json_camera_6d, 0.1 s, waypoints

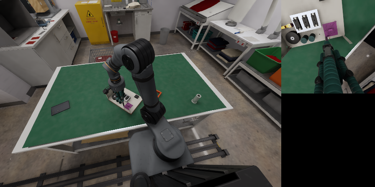R -148 34 733, 1 60 80, 100 4 -5, 30. Base. Camera 773, 0 -60 -80
{"arm": {"position": [-0.148, 0.034, 0.733], "rotation": [0.061, -0.800, 0.597, 0.998, 0.040, -0.048], "gripper": 0.030}, "base": [0.000, 0.000, 0.000]}

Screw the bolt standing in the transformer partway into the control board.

{"arm": {"position": [-0.148, 0.034, 0.733], "rotation": [0.058, -0.799, 0.598, 0.998, 0.040, -0.044], "gripper": 0.000}, "base": [0.000, 0.001, 0.000]}
